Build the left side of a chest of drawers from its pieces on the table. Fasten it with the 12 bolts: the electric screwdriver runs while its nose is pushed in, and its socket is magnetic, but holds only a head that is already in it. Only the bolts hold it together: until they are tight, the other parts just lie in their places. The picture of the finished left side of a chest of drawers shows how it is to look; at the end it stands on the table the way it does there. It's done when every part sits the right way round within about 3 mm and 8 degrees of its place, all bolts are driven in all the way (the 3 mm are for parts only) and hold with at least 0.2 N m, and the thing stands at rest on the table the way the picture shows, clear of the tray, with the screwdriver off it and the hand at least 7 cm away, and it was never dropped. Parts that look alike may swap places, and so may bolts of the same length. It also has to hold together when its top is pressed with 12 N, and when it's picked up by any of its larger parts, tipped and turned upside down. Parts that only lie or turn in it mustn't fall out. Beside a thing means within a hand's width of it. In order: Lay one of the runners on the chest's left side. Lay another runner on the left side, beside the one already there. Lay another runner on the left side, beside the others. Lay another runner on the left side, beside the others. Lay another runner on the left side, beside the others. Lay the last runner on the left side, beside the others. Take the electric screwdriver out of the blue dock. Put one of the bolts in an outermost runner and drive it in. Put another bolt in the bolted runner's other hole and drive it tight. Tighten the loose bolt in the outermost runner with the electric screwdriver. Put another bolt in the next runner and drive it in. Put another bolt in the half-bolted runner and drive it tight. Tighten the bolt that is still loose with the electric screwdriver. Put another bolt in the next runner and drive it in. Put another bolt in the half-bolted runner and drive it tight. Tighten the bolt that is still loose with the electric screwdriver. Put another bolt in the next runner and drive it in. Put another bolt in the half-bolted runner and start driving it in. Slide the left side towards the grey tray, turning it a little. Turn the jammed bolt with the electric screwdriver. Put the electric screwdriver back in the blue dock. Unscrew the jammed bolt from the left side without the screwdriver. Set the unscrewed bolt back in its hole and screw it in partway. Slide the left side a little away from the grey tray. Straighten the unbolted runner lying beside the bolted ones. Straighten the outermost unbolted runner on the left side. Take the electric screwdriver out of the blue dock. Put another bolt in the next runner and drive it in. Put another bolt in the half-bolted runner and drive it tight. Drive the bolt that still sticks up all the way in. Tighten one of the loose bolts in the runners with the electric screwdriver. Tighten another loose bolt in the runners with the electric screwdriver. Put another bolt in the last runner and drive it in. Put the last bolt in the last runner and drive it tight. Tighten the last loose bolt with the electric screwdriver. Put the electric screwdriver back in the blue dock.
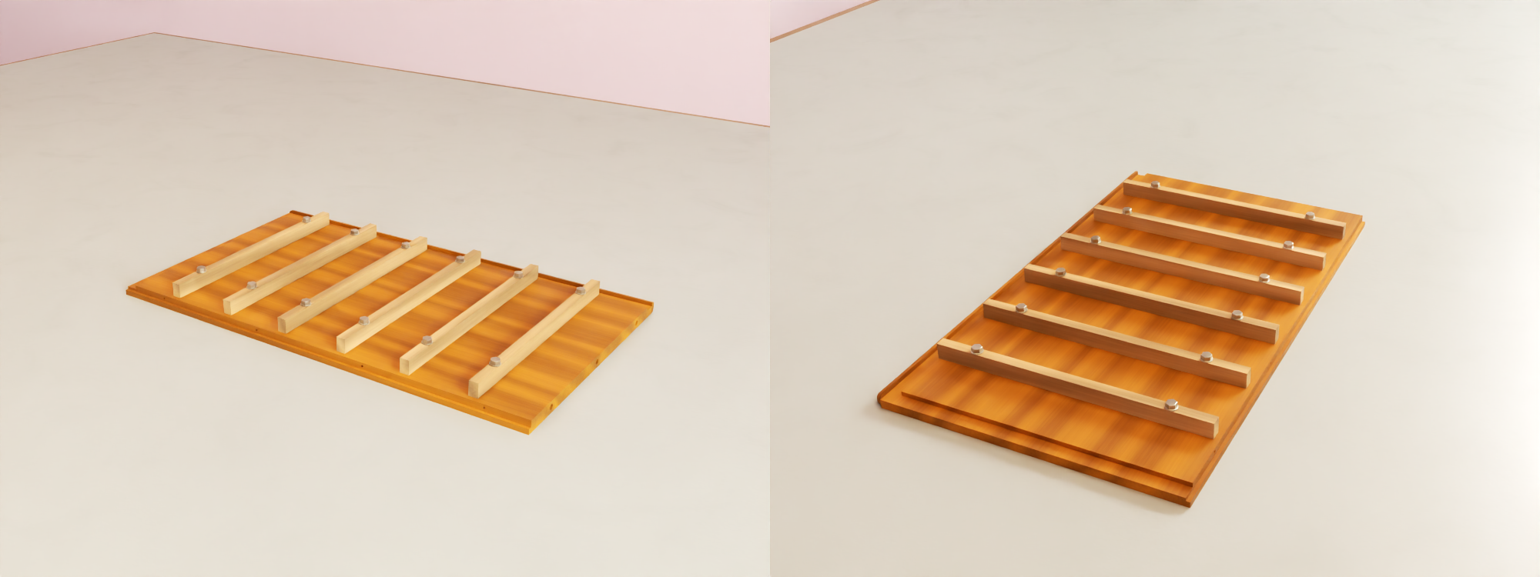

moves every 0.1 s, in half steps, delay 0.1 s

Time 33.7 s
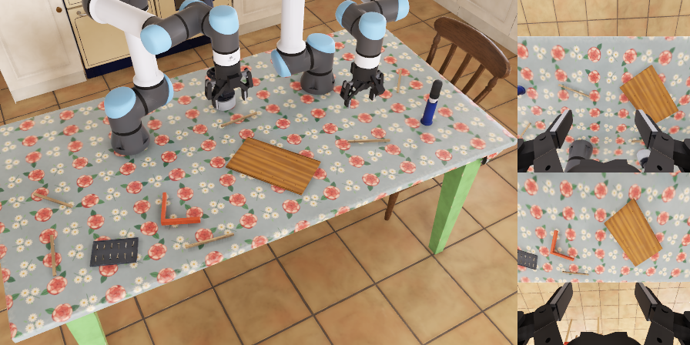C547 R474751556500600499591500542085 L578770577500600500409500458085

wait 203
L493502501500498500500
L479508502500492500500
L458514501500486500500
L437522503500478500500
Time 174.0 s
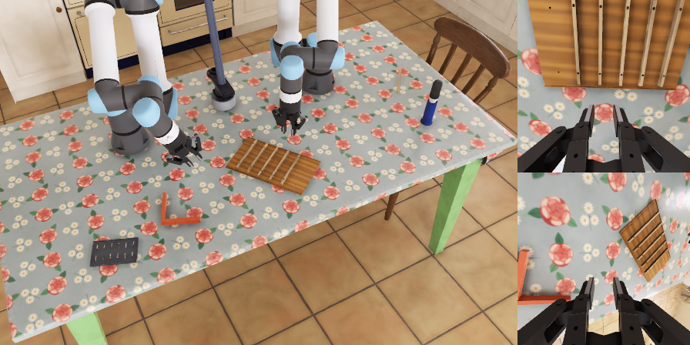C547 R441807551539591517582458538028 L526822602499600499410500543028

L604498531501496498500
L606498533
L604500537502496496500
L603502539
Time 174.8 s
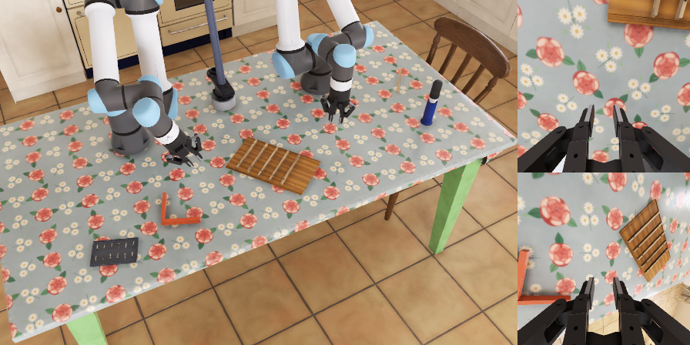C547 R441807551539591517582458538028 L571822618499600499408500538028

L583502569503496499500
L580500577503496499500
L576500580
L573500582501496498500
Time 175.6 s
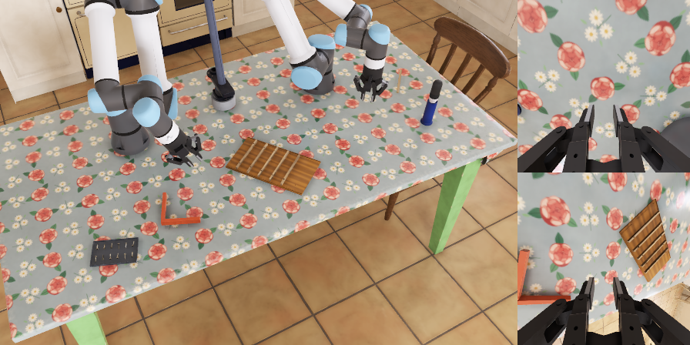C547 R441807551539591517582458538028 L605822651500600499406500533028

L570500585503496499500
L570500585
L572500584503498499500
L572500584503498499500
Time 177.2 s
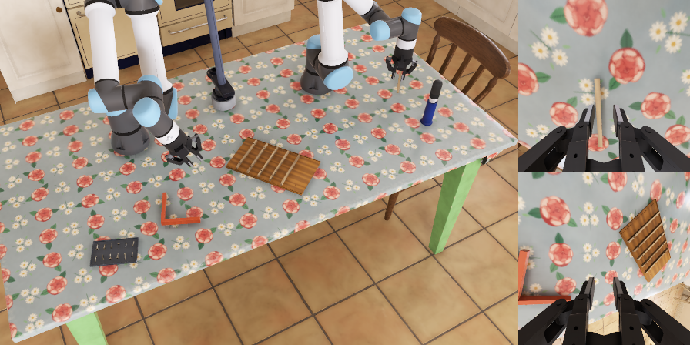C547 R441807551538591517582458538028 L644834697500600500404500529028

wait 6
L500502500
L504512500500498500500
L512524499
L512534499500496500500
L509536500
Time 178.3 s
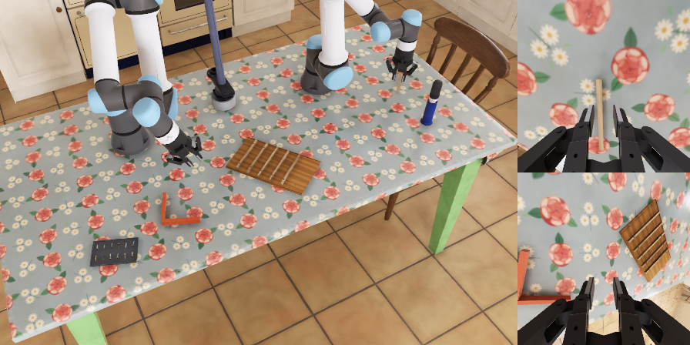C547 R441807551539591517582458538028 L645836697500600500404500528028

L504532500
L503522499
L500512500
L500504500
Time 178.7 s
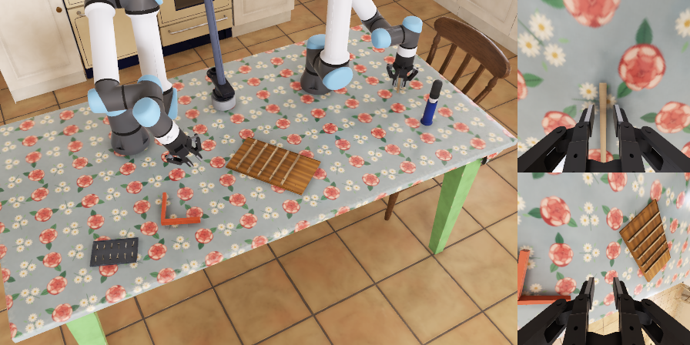C547 R441807551539591517582458538028 L647843697500600500404500527028

hold
L500500500500500500472
hold
hold
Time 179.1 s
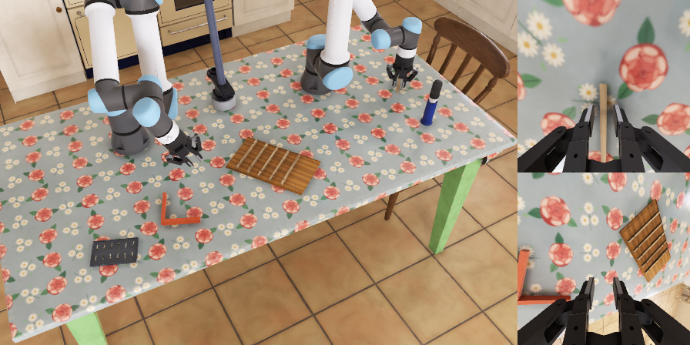C547 R441807551538591517582458538028 L647844697500600500404500527020

L500500500
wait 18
R504500502 L500496500
R515500505 L500484500
R532498512 L498470499
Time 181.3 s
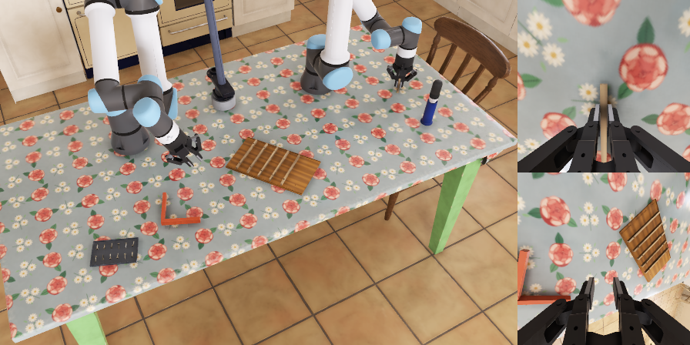C547 R441807551538591517582458538028 L647843697500600500404500527009

R552498521501500498500 L497450497499498502500
R569498526502500495500 L488436488500496504500
R583498530502500490500 L469434467501494507500
R592498534504500486503 L452440446502492510500
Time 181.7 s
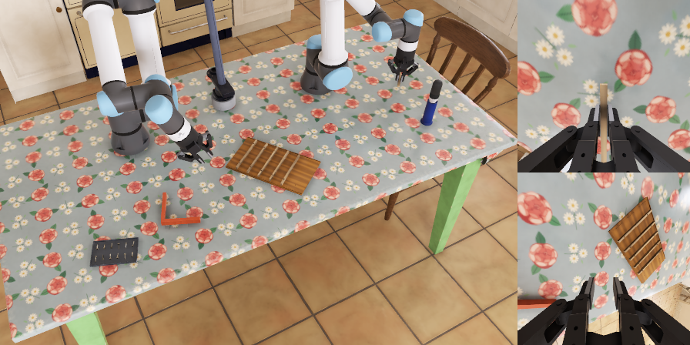C547 R452807555540590518582456538028 L645833696500600500403500525009

R595496537507500484500 L438460433501492512500
R597494538507500484496 L432476426501490513500
R598494536508500482500 L429486423502488516500
R596494536508502482500 L427490422502488516500
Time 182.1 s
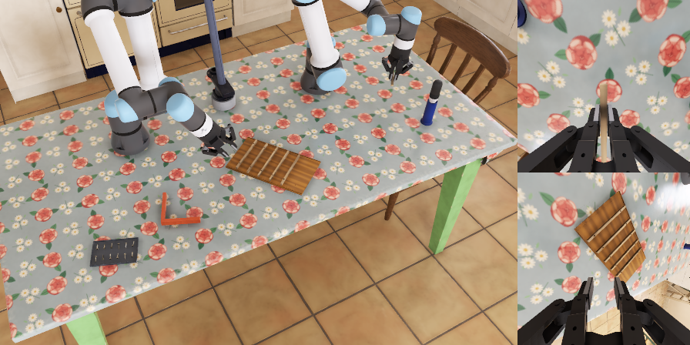C547 R473806563548585522577448536026 L633824682493600502402493519009

R596494536506502481500 L425492423500488515500
R594496535506500481500 L426492424499488517500
R593500537508500482500 L427490422498486519500
R589502535507500484500 L428490420498484519500
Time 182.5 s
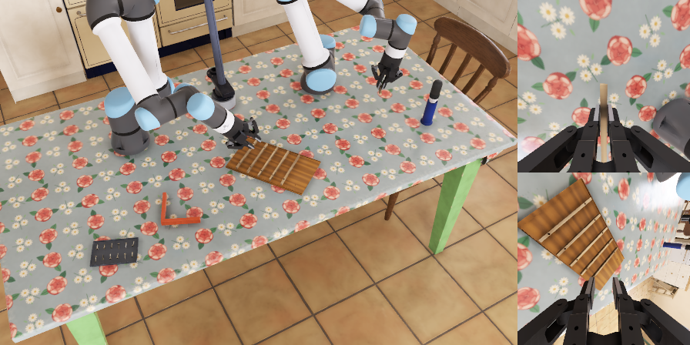C547 R494805571557578526570437533026 L617822665483598503402482510009

R577510529504500486500 L427490422498484519500
R564518524502502490500 L425490421498486519500
R541520516 L428490420498486519500
R522516510502500496500 L429490423497484521500
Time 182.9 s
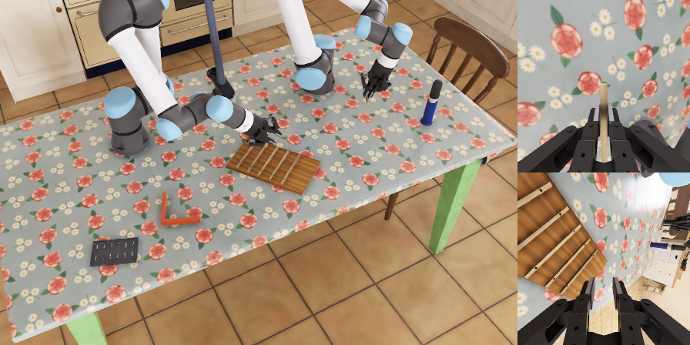C547 R511808577563572529565431531026 L601819648470596500404470499009

R509508504 L428490425496482520500
L426490424496484520500
L425490421496484520500
L428488420494484519500
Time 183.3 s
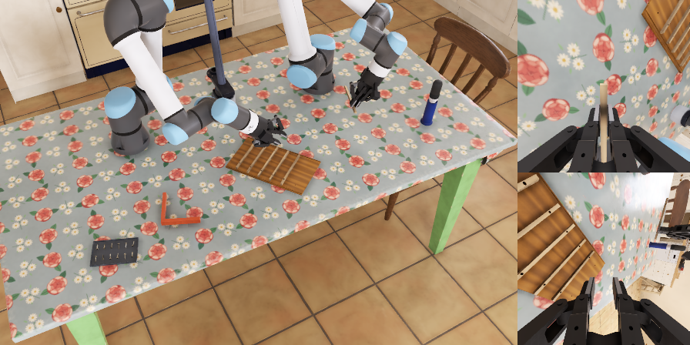C547 R514810579564571529564430530026 L585817631458591495410458488009

L429488423494484519500
L429488423495484517500
L428488420493484516500
L427488422493486516500
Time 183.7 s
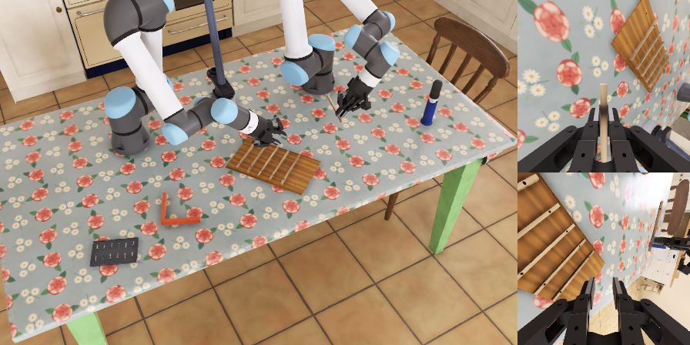C547 R514810579564571529564429530026 L569814614448585488418447480009

L425488421493486516500
L427490422494486515500
L427490422494486515500
L427490422492488514500
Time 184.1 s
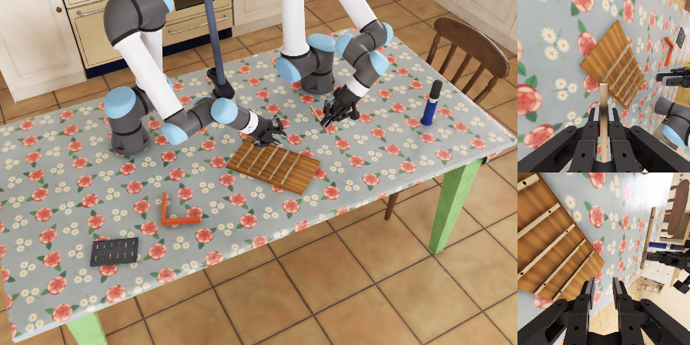C547 R514810579564571529564429530026 L553811597441578480426438474009

L426496424493490512500
L428506429493490510500
L433518440494492508500
L443526455495494507500
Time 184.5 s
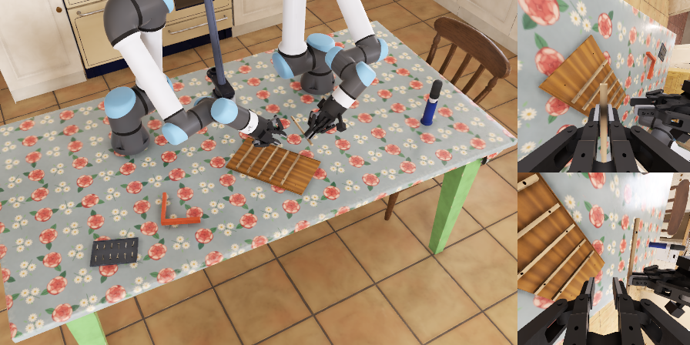C547 R514810579564571529564430530026 L537811581437573473433432471009

L461528474
L475522487
L489512495
hold
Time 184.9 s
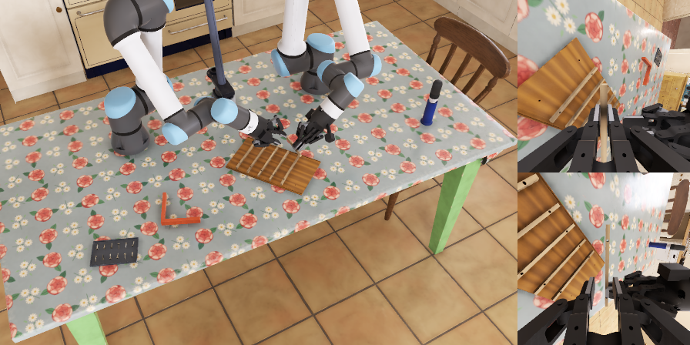C547 R514810579564571529564429530026 L528816575436571470436429471009

hold
hold
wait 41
R502502501
R509510504
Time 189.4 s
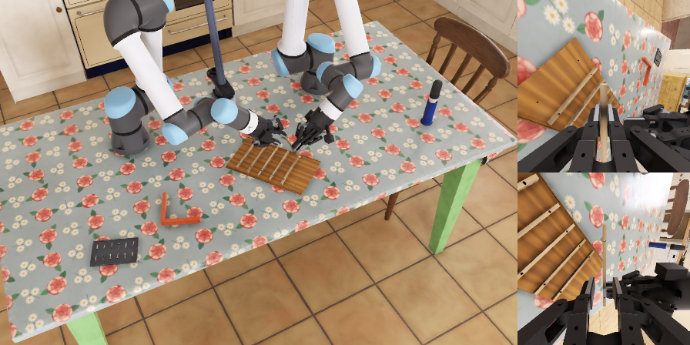C547 R514810579564571529564429530026 L528816574436571470436429471009

R518518510
R521524511
R522524510
R518518508
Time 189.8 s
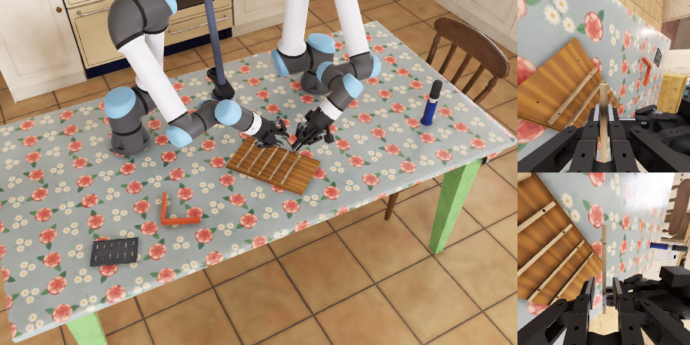C547 R517813580564571529564430530026 L528816574436571470436429471009

R512512507
hold
R502502501 L498500499
hold
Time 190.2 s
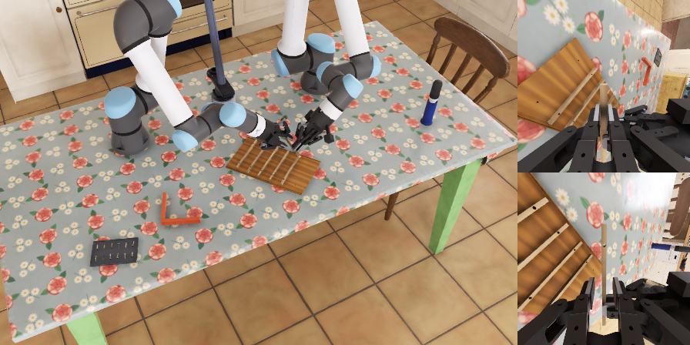C547 R520816582564571529564430530026 L528816574436571470436429471009

L500500500
R500500500500500500474
hold
hold
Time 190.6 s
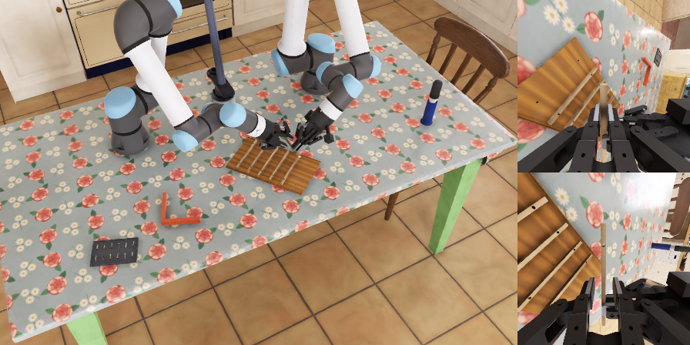C547 R520816582564571529564429530021 L528816574436571470436429471009

hold
hold
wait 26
L500500500500500500519
hold
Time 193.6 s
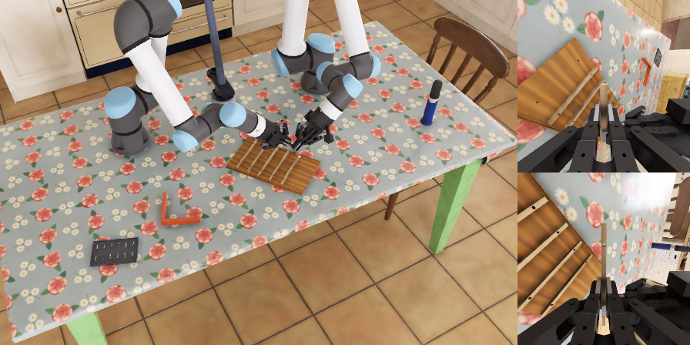C547 R520816582564571529564429530005 L528816574436571470436429471009

hold
hold
hold
L507492503
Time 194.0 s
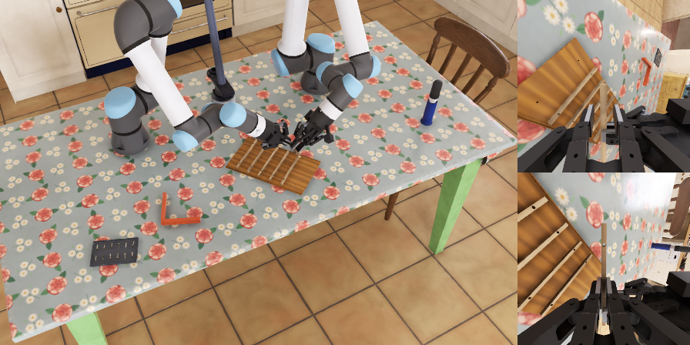C547 R520816582564571529564429530005 L528816574436571470436429471028

L516480509
L536470518501502498500
L556464527503506497532
R504502495499504502500 L572464534505510493500
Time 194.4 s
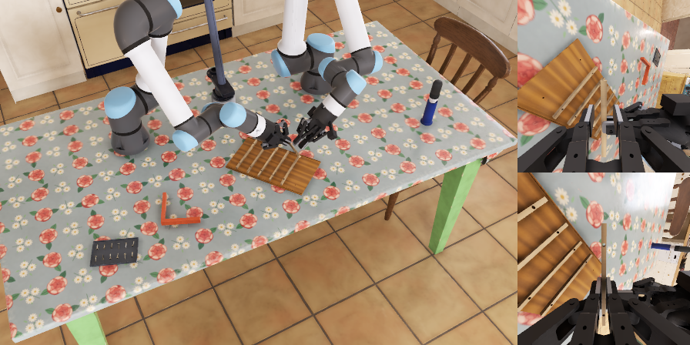C547 R520816582564571529564429530005 L532813577436571470435429471028

R509506489497510507500 L585470540505512489500
R515512485493520516500 L594478546506516487500
R521516483491530526500 L595484546506518485500
R522518479489540535500 L595484546507520484500
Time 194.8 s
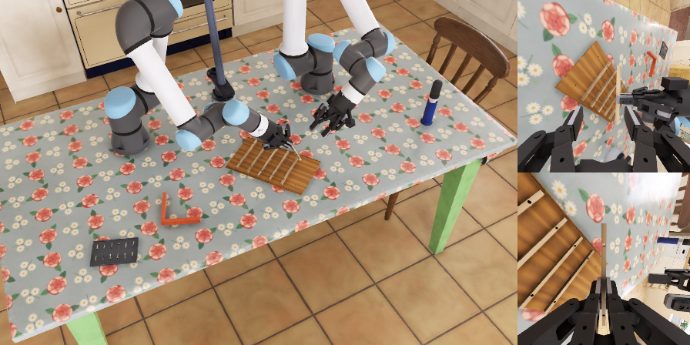C547 R522818580562575523571434526005 L550806585439576477429434475060

R522518475491548540500 L595484548508522482500
R522518475494552543500 L593484547506522481500
R520518478498552545500 L595486548506522481500
R520520480501552546500 L596486549506524481500
